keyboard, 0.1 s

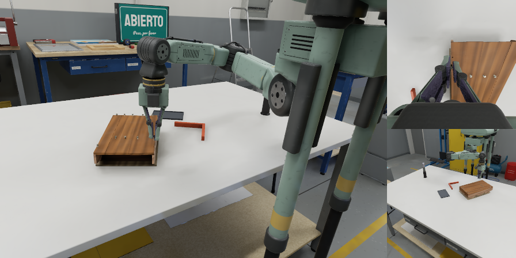R -102 348 752, 0 100 0, -100 0 -8, 5. Base. Camera 460, 2 40 92, 100 -5 0

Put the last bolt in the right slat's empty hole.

> f4 s3
